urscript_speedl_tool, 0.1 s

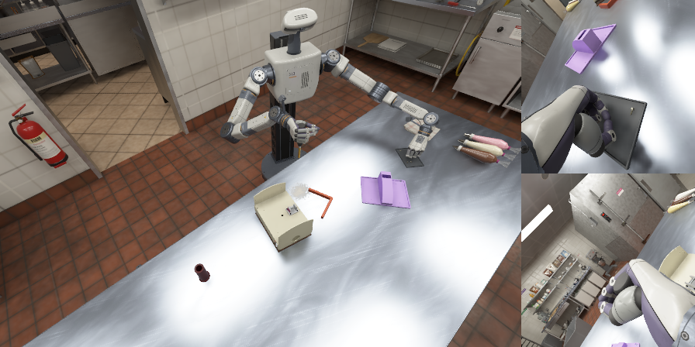R 187 694 833, 95 -2 -31, -32 -4 -95, 0, tips 15 30 122, 20 38 120, 5 36 119, -10 39 74, -22 37 72. L 776 1076 1032, -1 100 0, 62 1 78, 0, tips 17 -39 107, 19 -52 108, 7 -43 74, -10 -40 66, -21 -39 59. Base. Camera 1075, -5 75 66, 100 7 0

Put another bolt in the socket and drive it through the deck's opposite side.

speedl(in_tool([0.000, 0.000, 0.000, 0.00, 0.00, 0.00]), a=5) # right
rq_move(255) # right
set_thumb([0.000, 0.000, 0.000]) # right
set_index([0.000, 0.000, 0.000]) # right
set_middle([0.000, 0.000, 0.000]) # right
set_ring([0.000, 0.000, 0.000]) # right
set_little([0.000, 0.000, 0.000]) # right
speedl(in_tool([0.000, 0.000, 0.000, 0.00, 0.00, 0.00]), a=5) # left
rq_move(255) # left
set_thumb([0.000, 0.028, -0.009]) # left
set_index([0.001, 0.013, -0.011]) # left
set_middle([0.000, 0.000, 0.000]) # left
set_ring([0.000, 0.000, 0.000]) # left
set_little([0.000, 0.000, 0.000]) # left
set_base([0.000, 0.000, 0.00])
